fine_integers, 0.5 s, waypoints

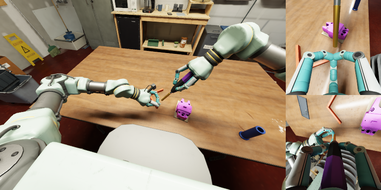R 446 -78 244, -13 50 -85, -63 -71 -32, 26, tips 0 -20 146, 20 11 146, -17 11 146. L 429 -4 104, 24 -78 -59, -74 -54 41, 0, tips 0 6 131, 5 -3 131, -6 -3 131. Base. Camera 101 16 566, 61 14 -78, 22 -98 0
44592,-7823,24380,-25150,8510,4110,2575,0,-1950,14551,2007,1133,14594,-1693,1078,14577,42912,-433,10389,21412,-8358,7303,0,0,622,13132,511,-327,13113,-568,-277,13133,0,0,0

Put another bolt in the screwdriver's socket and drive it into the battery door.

44721,-8270,25262,-25158,8510,4101,1072,200,255,13349,-1619,-933,11791,1382,-139,12578,42839,65,10572,21414,-8359,7303,1347,0,-962,11812,-1579,879,10990,1460,854,11076,0,-8,0
